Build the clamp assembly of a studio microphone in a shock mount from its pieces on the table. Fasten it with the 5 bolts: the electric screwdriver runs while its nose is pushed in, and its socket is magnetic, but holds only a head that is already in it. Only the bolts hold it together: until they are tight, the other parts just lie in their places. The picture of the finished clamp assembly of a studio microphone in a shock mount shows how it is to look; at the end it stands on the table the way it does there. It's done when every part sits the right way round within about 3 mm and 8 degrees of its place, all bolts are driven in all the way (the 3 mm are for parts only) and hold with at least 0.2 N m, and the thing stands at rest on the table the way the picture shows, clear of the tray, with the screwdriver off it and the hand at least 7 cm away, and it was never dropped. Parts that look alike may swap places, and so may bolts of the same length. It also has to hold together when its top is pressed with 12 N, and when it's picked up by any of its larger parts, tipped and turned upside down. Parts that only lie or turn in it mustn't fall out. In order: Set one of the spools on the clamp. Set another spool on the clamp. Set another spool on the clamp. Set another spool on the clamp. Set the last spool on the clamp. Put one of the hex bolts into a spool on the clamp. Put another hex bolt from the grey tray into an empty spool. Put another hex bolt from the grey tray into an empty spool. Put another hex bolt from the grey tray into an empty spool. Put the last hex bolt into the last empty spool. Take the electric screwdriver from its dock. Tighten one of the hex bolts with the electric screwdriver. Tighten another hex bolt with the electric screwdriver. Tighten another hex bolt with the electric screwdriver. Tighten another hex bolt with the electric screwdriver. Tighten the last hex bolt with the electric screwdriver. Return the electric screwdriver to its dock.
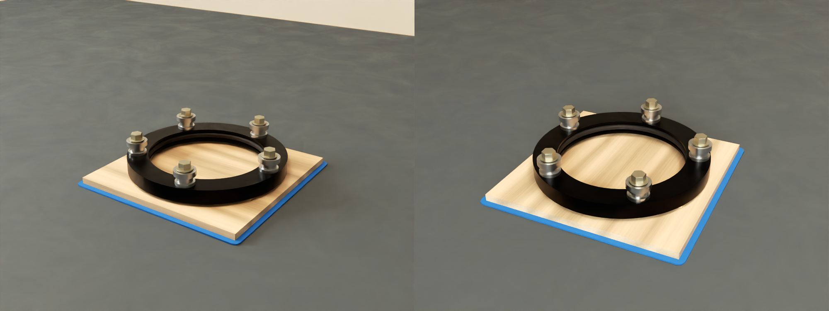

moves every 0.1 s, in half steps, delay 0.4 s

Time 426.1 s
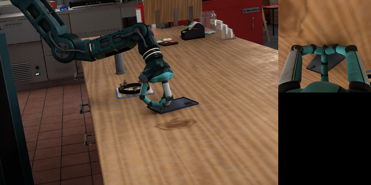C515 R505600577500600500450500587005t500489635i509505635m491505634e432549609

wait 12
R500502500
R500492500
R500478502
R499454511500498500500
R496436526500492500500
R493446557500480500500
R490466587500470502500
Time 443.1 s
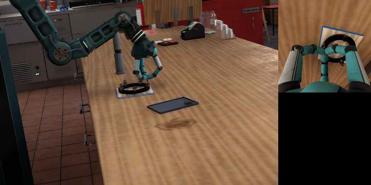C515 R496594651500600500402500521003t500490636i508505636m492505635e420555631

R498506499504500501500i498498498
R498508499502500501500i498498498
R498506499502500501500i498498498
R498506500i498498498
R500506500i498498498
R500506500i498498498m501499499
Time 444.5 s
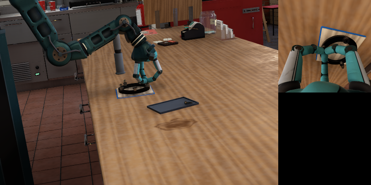C515 R495597650499600503402498521003t500490636i508505636m492505634e419555631

Rt500495500i504503500m496502501
Rm496502501
Rm497502501
Ri502501501m498501501
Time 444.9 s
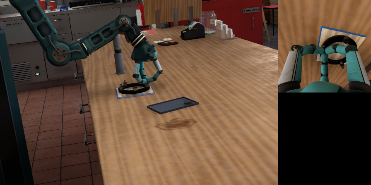C515 R495597650499600503402498521006t500488636i510506636m490506635e419555631

hold
hold
hold
hold
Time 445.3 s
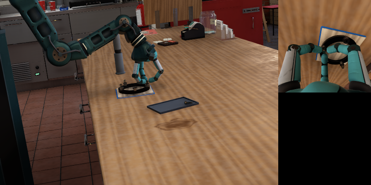C515 R495597650499600503402498521015t500484636i514508636m487508635e419555631

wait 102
R500490500
R501478498
R512472474500502500500
R528474446498506500500i499499500m501500501
R539482424498508500500
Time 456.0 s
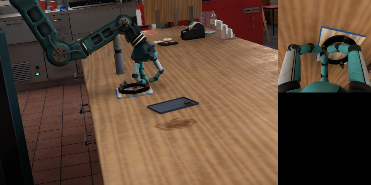C515 R495597650499600503402498521017t500483636i515509637m485508636e419555631

R547492414500510500500m501500500
R549498408500510500500t500501501
R547500408498510499500
R547506408498510499500
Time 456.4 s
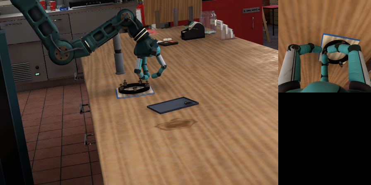C515 R500591643499600502403498524017t500483636i515508637m486508637e422554629

R547510408498510499500
R547514408498510499500
R547518408498510499500
R547518414498510499500
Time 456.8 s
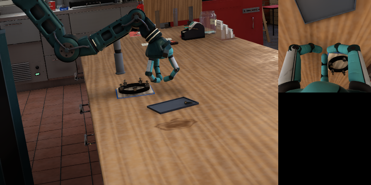C515 R509591625499600502405498531016t500484637i514508637m486508637e430551624

R541516424497508497500
R526518448497506497500
R513522476500504498500
R504516493
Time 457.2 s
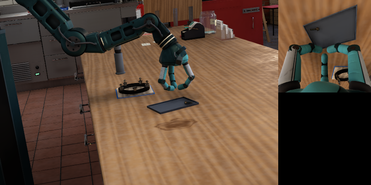C515 R520594604499600501408499538015t500484637i514508637m486508637e439545616

hold
hold
hold
hold
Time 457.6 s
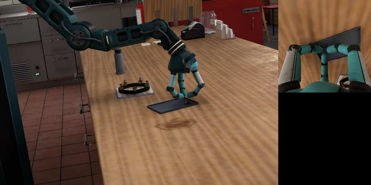C515 R526599592500600500410499543015t500484637i514508637m486508637e445540611

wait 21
R500506500
R500514500500498500500
R500522500
R500526500
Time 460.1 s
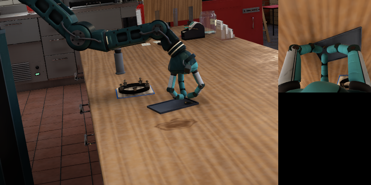C515 R526599592500600500409500543015t500484637i514508637m486508637e445540611

R500522500
R500516500
R500508500
hold
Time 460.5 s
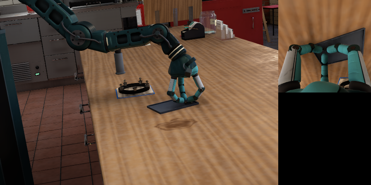C515 R526603592500600500409500542015t500484637i514508637m486508637e445540611

hold
Rt500501501i498499500m502499500
Rt500503501i496497500m504497500
Rt500503501
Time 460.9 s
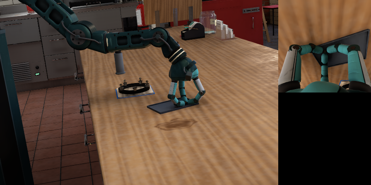C515 R527605592501600500409501542015t500485636i514508637m486508637e446540611

Rt500503501i495497500m505497500
Rt500499501i499500500m501500500
Rt500500499i497498498m502499498
Rt500501498i497498497m503499497
Rt500501499
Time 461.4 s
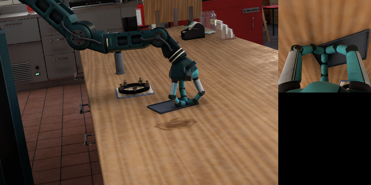C515 R527605592501600500409501542008t500488636i511506637m489506637e446540611

hold
Ri498499499m502499499
hold
hold
